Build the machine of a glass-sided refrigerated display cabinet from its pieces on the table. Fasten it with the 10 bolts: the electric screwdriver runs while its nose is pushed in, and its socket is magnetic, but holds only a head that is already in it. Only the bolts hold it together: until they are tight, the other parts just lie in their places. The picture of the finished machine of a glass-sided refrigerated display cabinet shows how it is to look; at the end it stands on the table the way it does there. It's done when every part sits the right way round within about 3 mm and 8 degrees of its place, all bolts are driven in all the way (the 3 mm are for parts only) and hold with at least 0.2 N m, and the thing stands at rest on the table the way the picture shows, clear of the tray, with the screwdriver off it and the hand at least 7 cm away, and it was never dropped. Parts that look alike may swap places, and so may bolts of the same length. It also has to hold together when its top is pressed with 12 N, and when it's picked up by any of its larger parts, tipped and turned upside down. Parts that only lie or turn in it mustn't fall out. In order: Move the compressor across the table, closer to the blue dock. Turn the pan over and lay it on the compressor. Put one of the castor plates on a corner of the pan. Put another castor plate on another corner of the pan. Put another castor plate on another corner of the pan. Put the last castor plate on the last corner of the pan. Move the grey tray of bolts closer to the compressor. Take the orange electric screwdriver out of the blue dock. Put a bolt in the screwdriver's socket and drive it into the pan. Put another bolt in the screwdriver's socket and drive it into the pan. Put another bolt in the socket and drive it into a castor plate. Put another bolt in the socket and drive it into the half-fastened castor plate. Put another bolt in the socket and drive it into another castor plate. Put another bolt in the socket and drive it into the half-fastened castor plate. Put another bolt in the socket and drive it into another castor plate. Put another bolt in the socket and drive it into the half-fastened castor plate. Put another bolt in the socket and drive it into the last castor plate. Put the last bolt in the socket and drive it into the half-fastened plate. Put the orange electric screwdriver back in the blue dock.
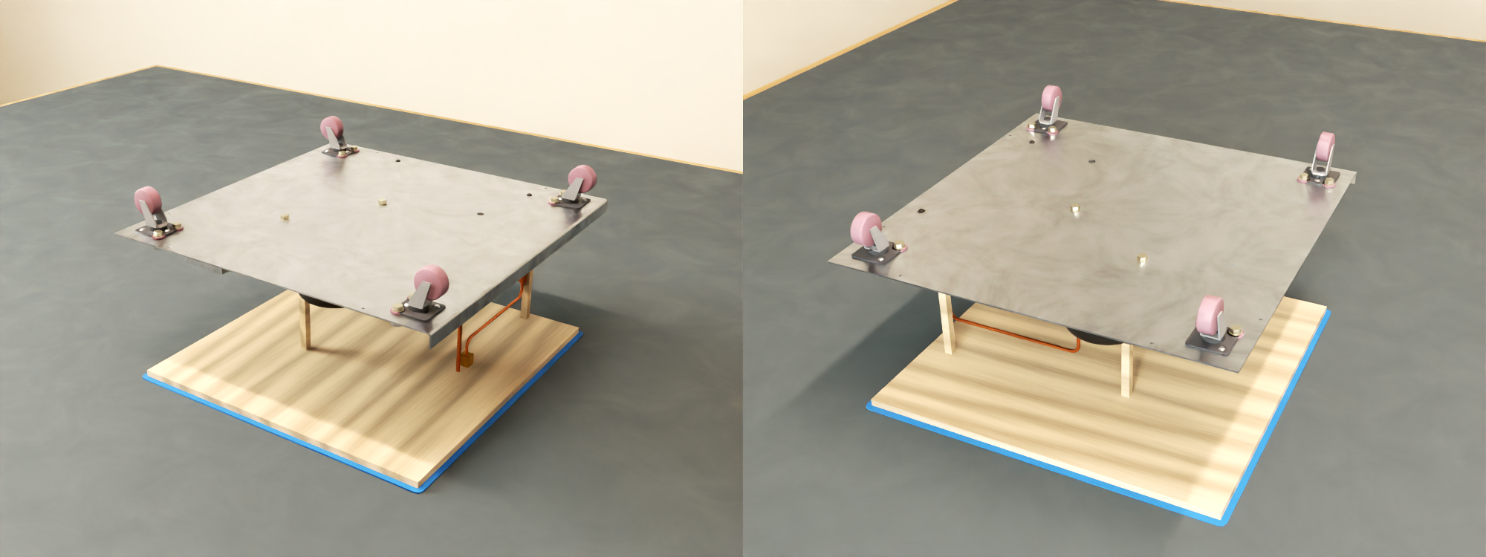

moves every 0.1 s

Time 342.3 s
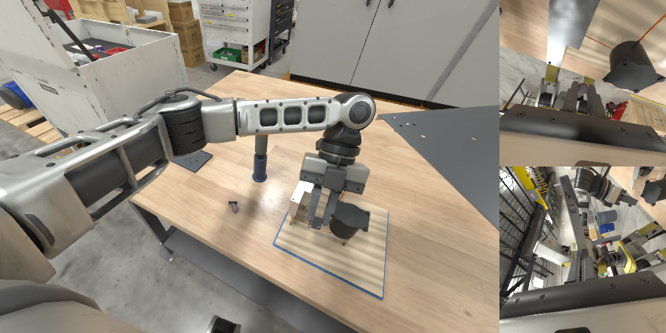C547 R602540295400501498501600500001e629537229 L536598305485587453596501470018e472551321 E518546

hold
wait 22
E493500
E471500
R500499500 E440500
E413500
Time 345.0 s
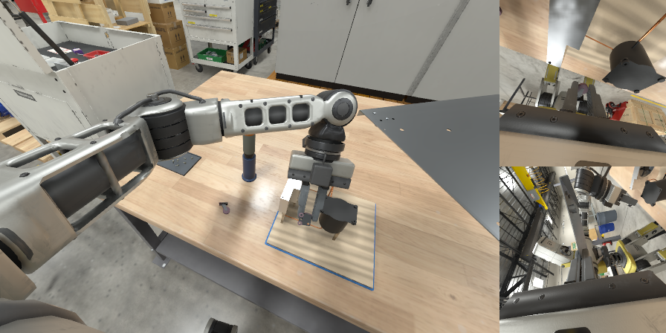C546 R594534298400501493501600500001e624532234 L528592305487587452597501475018e464545318 E512546

E402500
E413500
E442500
hold
hold
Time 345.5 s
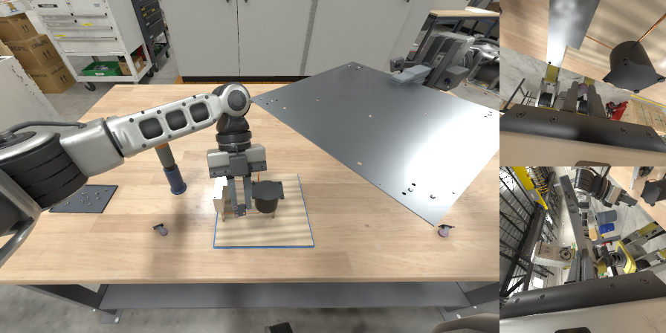C546 R554536335413501451500600500001e609534290 L491594313509587451598501519018e428547296 E488546

hold
hold
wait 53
B500500499
R501498499 L501500500 B501500497
hold
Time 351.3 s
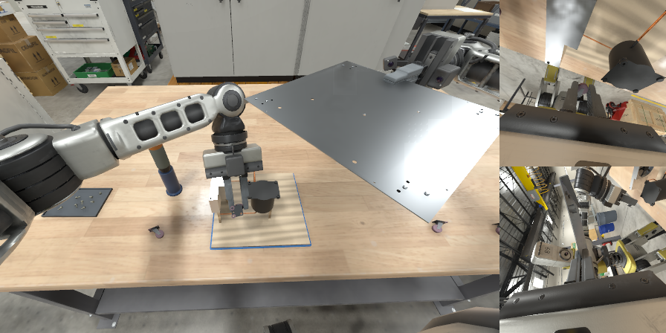C546 R552536336414501449500600500001e608534292 L489594312510587451598501522018e426547295 E488546

hold
R499499500
R498498500 L499500499
hold
hold
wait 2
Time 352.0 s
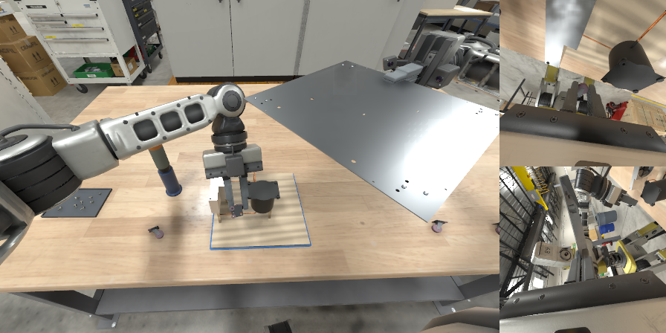C546 R552536336414501449500600500001e608534292 L489594312510587451598501522018e426547295 E488546

hold
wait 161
L499496500
L499490499
L498483499
L497477500e496485502
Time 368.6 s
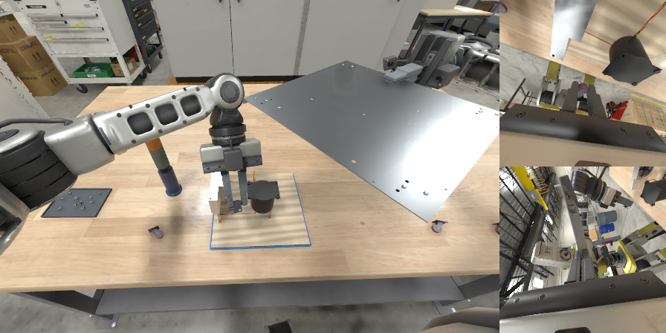C546 R552536336414501449500600500001e608534292 L489589312510587452598501522018e426545295 E488546

L496475500e495478503
L496475499
L497480499e497485501
L497486500
L498493500
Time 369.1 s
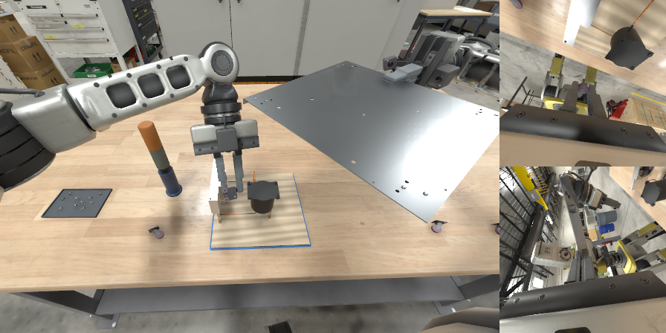C546 R556537332415501448500600501001e613534289 L492579308510587452597501522018e428536291 E488546

hold
R500499500 L500499500
hold
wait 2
R501498499 L501500500 B499500494
R507498496498502501500 L506500500500502500500e506496502 B495500479
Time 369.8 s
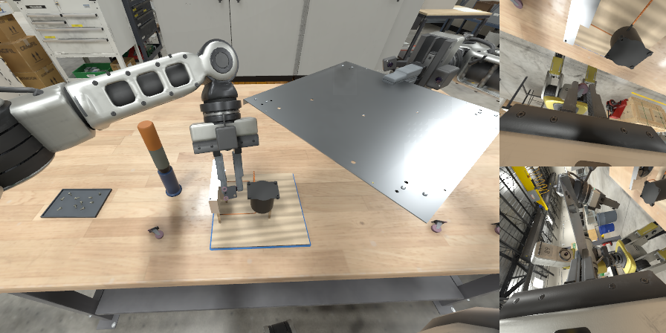C546 R552537336414501449500600500001e608534292 L487578312510587451598501521018e424536296 E488546

R517498491498504501500e512499483 L514500500500504500500 B491500462
R525498487499506501500 L520498500500506500500 B489500451
R521497488499505501500 L516499500501505500500 B489501452
B492501462
R491498503498498501500 L493500500500499500500 B496500480
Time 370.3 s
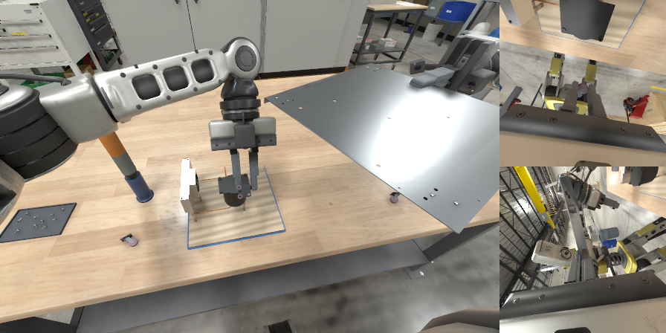C546 R566536327410501457501600500001e618532279 L499578309505587451599501513018e436533295 E488546

R479498511499495501500 L484500500500496500500
R476499513499494501500 L482500500500494499500
R482498509498496501500 L486500499500495499500
R492498503498498501500 L493500498
R498498501
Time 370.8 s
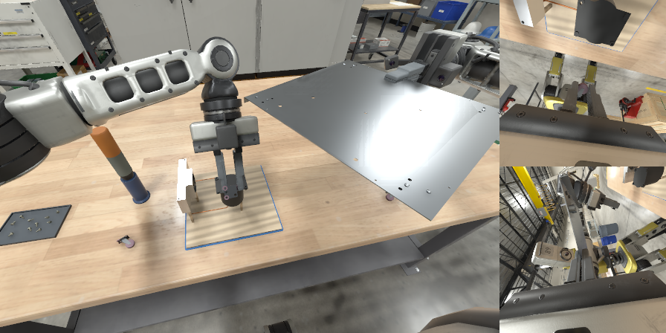C546 R556536333414501449501600500001e612533289 L491578309510587452598500521018e427534293 E488546

R499499500
hold
hold
hold
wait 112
L498499501500498500500
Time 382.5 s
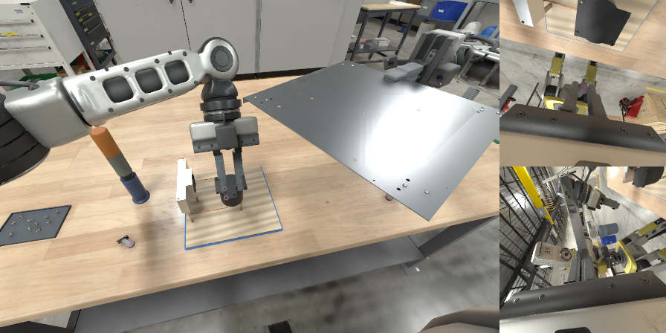C546 R560537334414501449501600500001e616534291 L495579311510587452598500521018e431535294 E488546

L496498502500496500500
L494497504501493501500
L491497506501489501500
L488495508502486501500
L486494509502484502500
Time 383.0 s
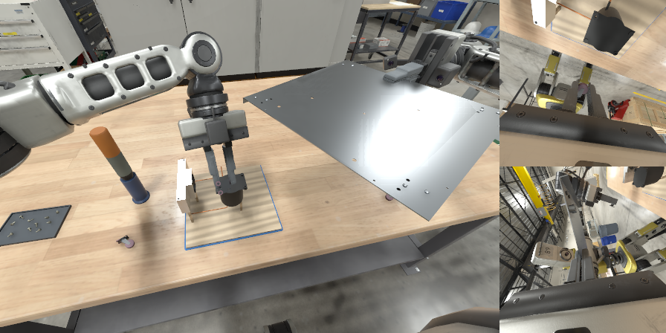C545 R557535335414501449501600500001e613532292 L489575314516588455594501534018e422532294 E488546

L485493511502482502500
L484493511501482502500
L483493511501482502500
L483493511502482502500e481492491
Re500500500 L483494511502481502500
